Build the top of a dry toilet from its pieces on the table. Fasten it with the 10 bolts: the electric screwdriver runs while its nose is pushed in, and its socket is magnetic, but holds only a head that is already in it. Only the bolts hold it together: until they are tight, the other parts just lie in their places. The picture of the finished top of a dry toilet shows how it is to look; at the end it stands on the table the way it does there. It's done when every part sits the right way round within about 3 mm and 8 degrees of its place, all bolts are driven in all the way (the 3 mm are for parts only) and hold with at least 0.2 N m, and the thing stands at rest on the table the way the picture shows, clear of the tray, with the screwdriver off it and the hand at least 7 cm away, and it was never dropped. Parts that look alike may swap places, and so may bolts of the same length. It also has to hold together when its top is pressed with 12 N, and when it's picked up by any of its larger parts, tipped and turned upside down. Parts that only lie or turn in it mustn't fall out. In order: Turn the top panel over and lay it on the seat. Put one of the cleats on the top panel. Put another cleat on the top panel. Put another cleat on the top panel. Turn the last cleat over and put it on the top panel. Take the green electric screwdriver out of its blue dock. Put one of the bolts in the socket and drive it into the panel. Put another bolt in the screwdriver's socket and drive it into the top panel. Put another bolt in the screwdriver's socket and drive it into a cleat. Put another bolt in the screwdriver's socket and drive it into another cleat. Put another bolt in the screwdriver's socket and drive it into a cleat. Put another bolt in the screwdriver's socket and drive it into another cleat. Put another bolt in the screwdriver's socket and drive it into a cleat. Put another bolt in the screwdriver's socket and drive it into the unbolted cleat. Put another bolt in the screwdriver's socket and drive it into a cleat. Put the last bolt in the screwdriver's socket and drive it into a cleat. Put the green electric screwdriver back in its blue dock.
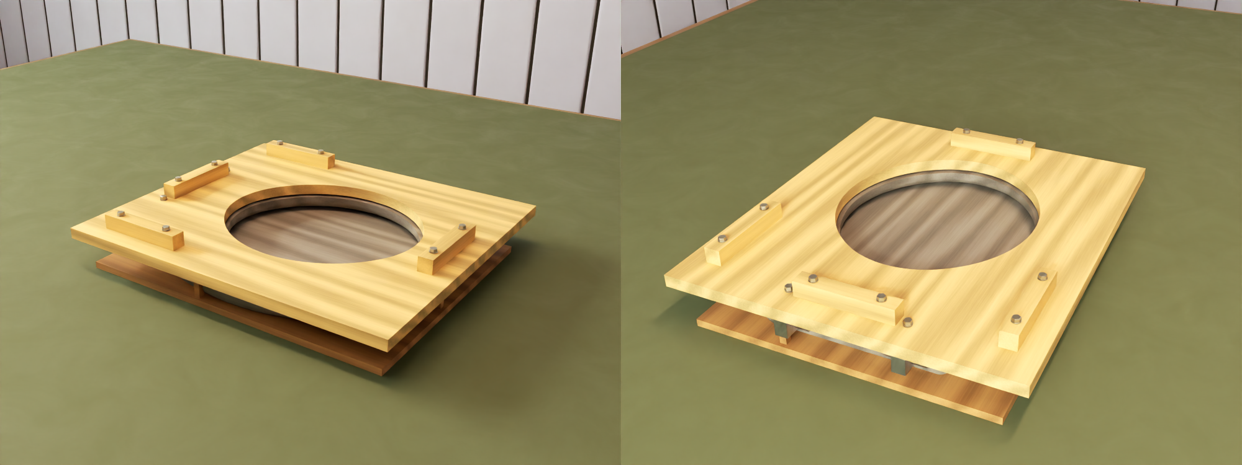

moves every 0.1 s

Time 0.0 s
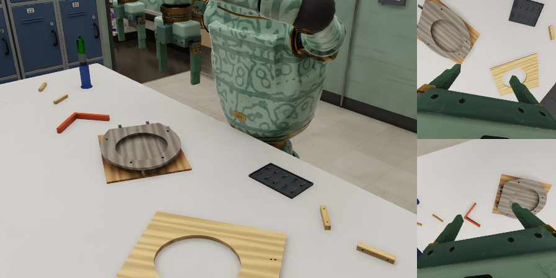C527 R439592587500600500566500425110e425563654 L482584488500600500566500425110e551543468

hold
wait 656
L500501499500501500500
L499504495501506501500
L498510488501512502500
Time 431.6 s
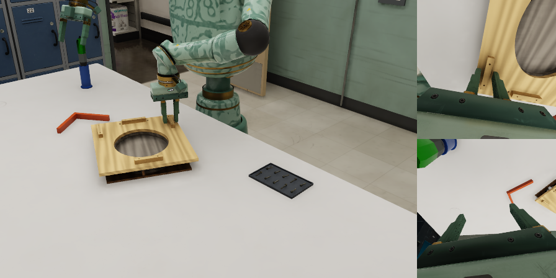C527 R374606643481591464587499451099e398554734 L470650565500600500405500470025e529573531

R499493518505502497500 L501486499500499500500
R499491526508502495476 L504481498500498500500
R498489533510502493500 L509480494500494500500
R498490538512503492500 L514484489500491500500
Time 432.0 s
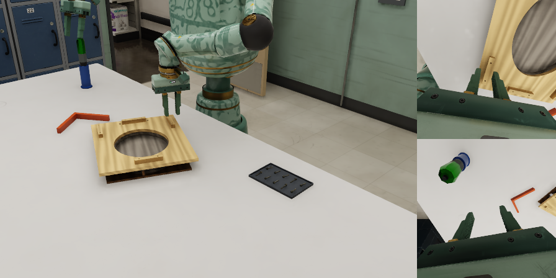C527 R373602655487596476586498448057e399548738 L472642563500600500406500465025e531569528

R498493540513503492500 L520490483500487500500
R499496541513503492500 L525496479500484500503
R499500539512503493500 L528500477500482500500
R499503535511503494503 L529500476500482500489
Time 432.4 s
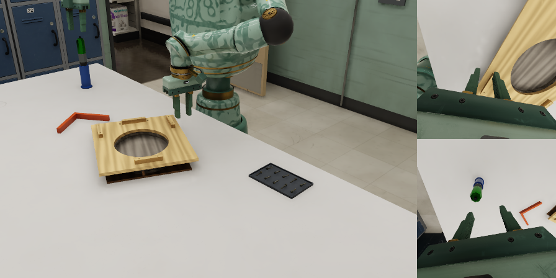C527 R373601669496600491583498445057e401542742 L481640556500600500415500447028e543565526

R499508526509503495500 L529500476500481500500
R499511517506502497495 L529501477501481499493
R500512509 L529501477500481499500
R500510504 L530501477500482500500
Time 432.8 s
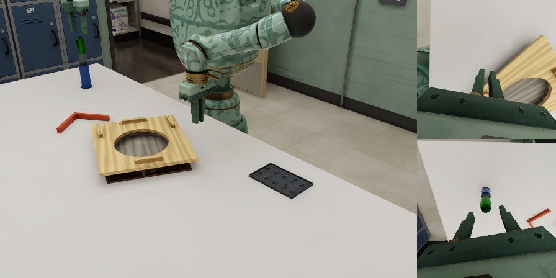C527 R373606677501600500582499442055e402541743 L494641545501600500435500424011e556560526

R501506501501500500500 L530502477500482500500
L530504477500481500500
R500500499 L530504476500481500500
L530504475500482500503
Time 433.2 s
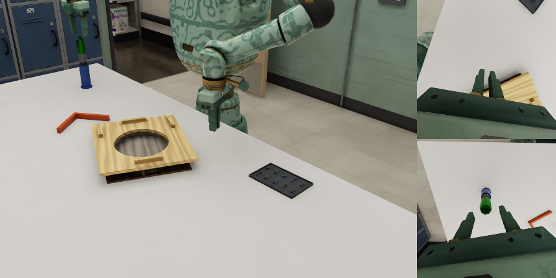C527 R373607677501600501582500442055e402542743 L505642536500600500455500411011e568555529

R500499500 L529504476500482500500
L529504477500481500496
L529504477500481500500
L529504476499482500500
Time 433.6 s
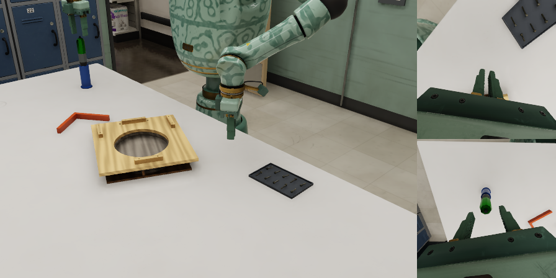C527 R373607677501600501582500442055e402542743 L518644525500600500484500401009e577550532

L529504476499482500500
L529504477500481500500
L529504477500481500500
L529504477500482500500
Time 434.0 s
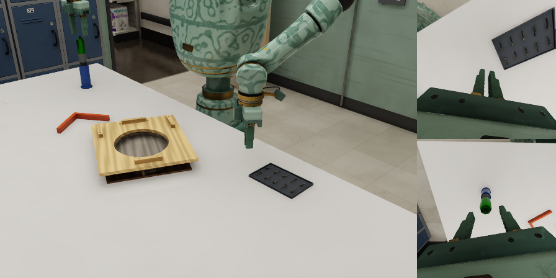C527 R373607677501600501582500442055e402542743 L528646516500600500507500400009e582546534

L528504476500482500500
L529504476500481500500
L529504476500481500500
L529503477500482500500
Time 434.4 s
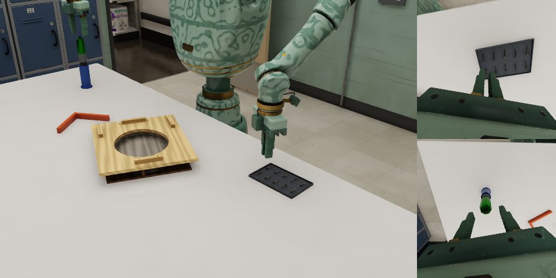C527 R373606677501600501582500442055e402542743 L541648505500600500537500407009e584544535

L529503477500482500500
L528504477499482500500
L525508479499484500500
L521511483500486500500
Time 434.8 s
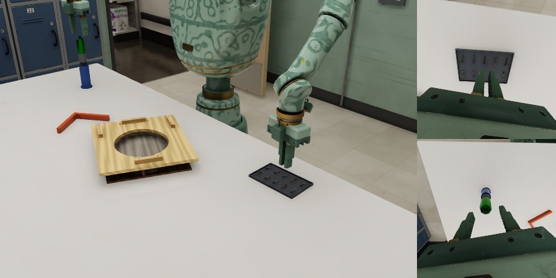C527 R373606677501600501582500442055e402542743 L551650496500600500556500417009e584544536

L516513488500490500500
L509514493500494500500
L504513497
L502510499
